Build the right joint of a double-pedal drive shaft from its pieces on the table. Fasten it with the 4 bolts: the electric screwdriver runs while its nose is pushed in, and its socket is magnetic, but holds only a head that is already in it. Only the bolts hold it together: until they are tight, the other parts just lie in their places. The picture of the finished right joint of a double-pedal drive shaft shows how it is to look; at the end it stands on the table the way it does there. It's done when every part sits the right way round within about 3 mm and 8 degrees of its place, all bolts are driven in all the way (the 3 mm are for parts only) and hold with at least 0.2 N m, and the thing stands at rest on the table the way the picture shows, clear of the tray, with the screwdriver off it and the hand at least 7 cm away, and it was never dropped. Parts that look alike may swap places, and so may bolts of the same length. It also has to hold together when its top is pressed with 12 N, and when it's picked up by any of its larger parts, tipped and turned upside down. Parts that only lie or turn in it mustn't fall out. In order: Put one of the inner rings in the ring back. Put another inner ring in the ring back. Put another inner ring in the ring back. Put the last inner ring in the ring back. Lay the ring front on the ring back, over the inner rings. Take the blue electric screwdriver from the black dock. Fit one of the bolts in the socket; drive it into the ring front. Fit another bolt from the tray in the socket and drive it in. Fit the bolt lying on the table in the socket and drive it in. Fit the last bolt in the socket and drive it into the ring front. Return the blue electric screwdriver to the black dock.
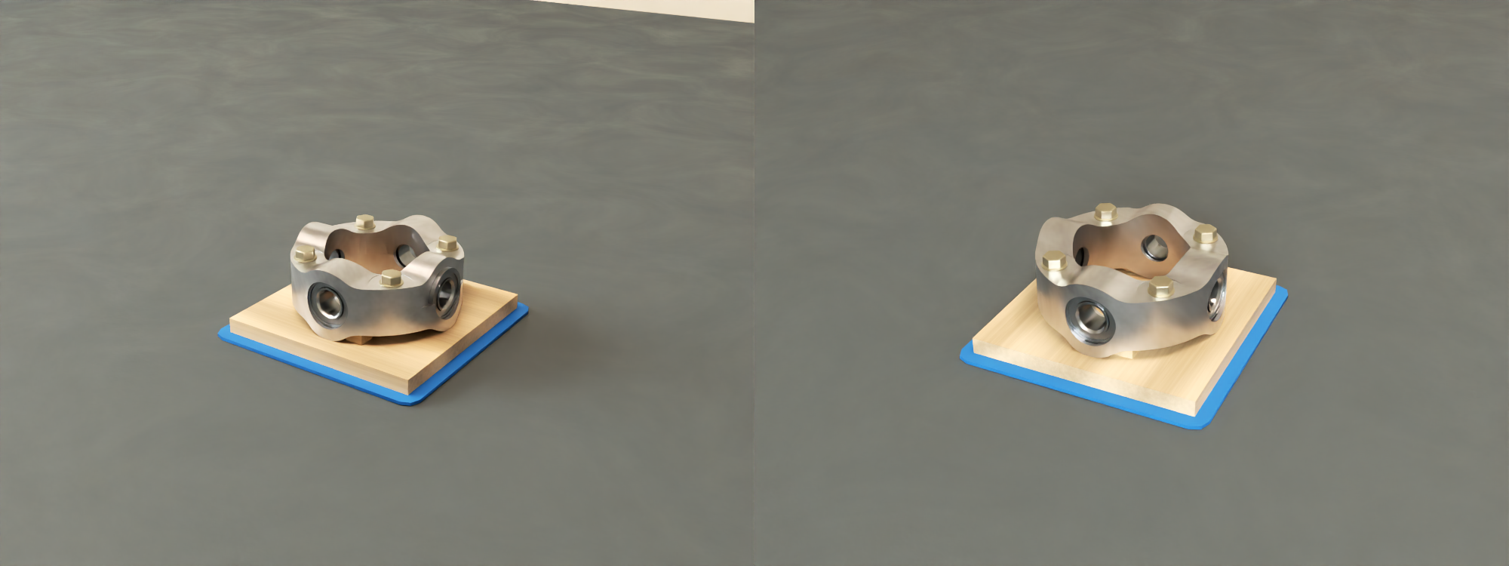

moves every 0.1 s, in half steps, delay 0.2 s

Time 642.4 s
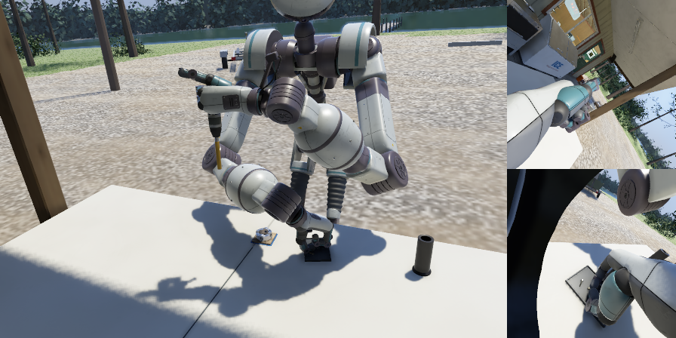C523 R532668478498600508595500530000t524550632i528567634m509554580e459621560 L461541490453501588588495547000t584382598i531456579m507455577e588615496

hold
hold
hold
hold
hold
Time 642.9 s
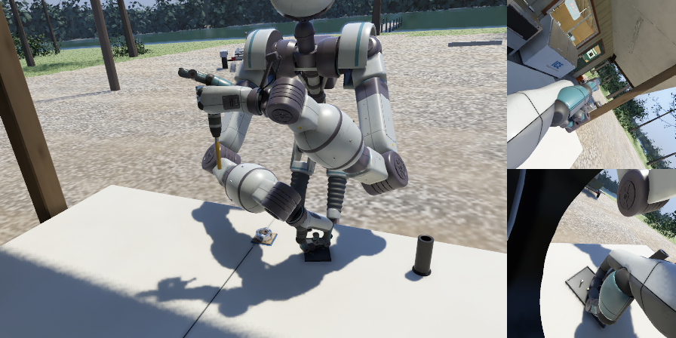C523 R532667478498600508595500530000t524550631i528567634m509556579e459621560 L461541490453501588588495547000t584382598i531456579m507455577e588615496

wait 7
Rt501502500
hold
Ri500498499
Rt500501500i500498500m500500501
Rm500500502
Rm500499503
Rt500502499m500499503
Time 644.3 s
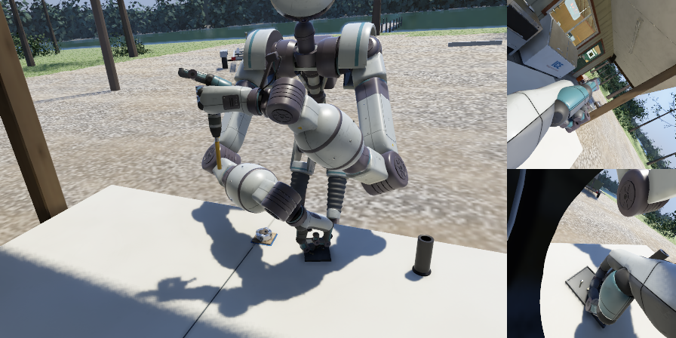C523 R532667478498600508595500530000t525550632i528566634m509556579e459621560 L461541490453501588588495547000t584382598i531456579m507455577e588615496

hold
Ri500498499
R500498500t500503499
R500492500t500502499m500501499
R500484500
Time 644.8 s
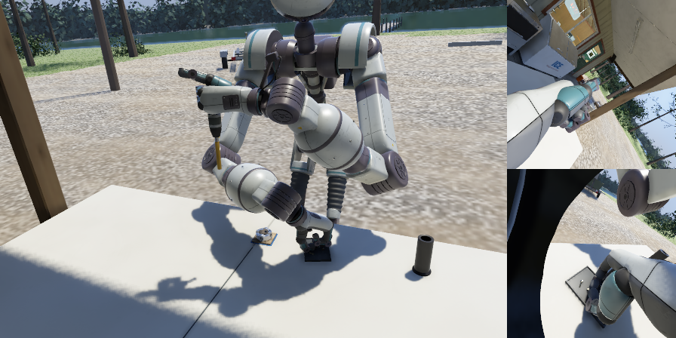C523 R532667478498600508595500530000t524550632i528566634m509555582e459621560 L461541490453501588588495547000t584382598i531456579m507455577e588615496

R498480500t500501500
R498480500i500499500m500499501
R500486500m500499502
R500494500m500499503
hold
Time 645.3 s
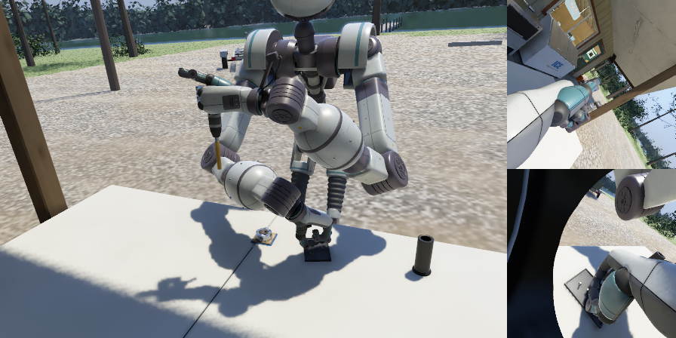C523 R532663478498600507595500530000t524550633i528566635m509555582e458619559 L461541490453501588588495547000t584382598i531456579m507455577e588615496

Rm500500502
hold
Rm500500502
hold
hold
hold
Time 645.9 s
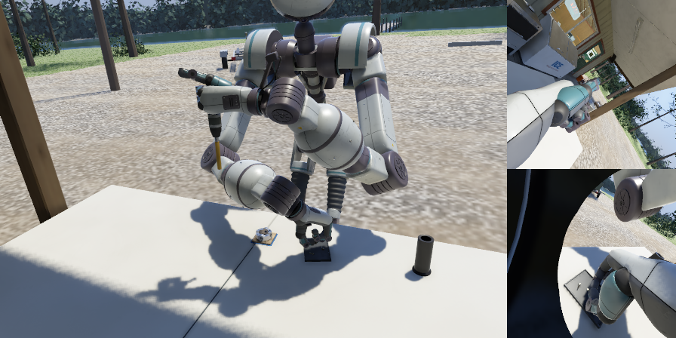C523 R532663478498600508595500530000t524550633i528566635m509554586e458619559 L461541490453501588588495547000t584382598i531456579m507455577e588615496

hold
hold
hold
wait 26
R500496500504504499500 L496496503
R499488496514512496500 L481490511
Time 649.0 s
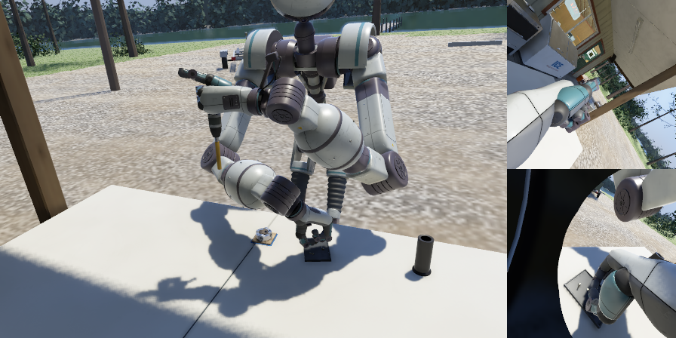C523 R532663478498600508595500530000t524550633i528566635m509554586e458619559 L461541490453501588588495547000t584382598i531456579m507455577e588615496

R497482494523518492500 L461484522
R487476496527522492500e490482487 L440482531
R480474499529524494500e474476490 L429482537
R480478499529524494500 L423490542e460478492
R484488500527522492500 L427502539e472476488
